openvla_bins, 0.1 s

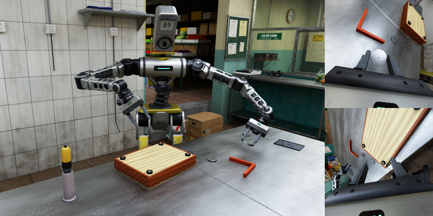R -100 65 1291, 55 83 0, -82 55 18, 65. L 457 176 1371, -63 71 -32, -76 -47 46, 47. Base. Camera 587, 2 -97 -25

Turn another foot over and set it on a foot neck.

140 125 125 144 143 117 163 109 122 125 121 130 148 86 128 128 128
